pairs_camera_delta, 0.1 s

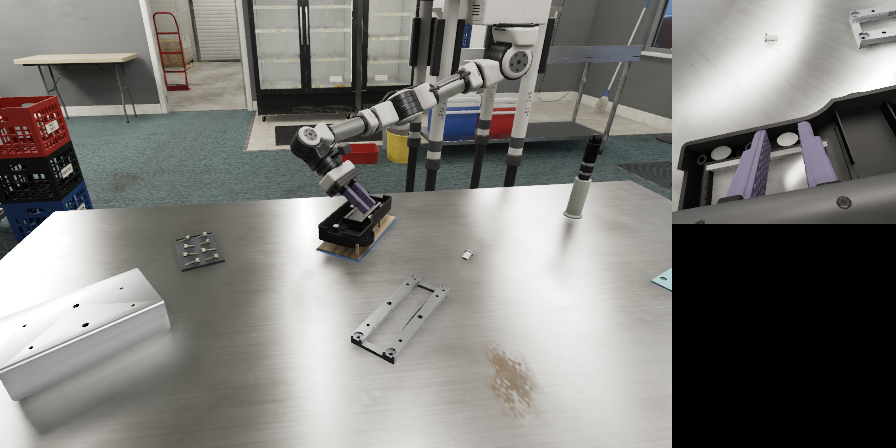R 78 -47 1020, 70 72 -5, -48 41 -77, 28. Base. Camera 520, -1 -88 -47

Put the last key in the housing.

position x=+0 y=+0 z=+0 | base forward=+0 left=+0 turn_left=+0.0
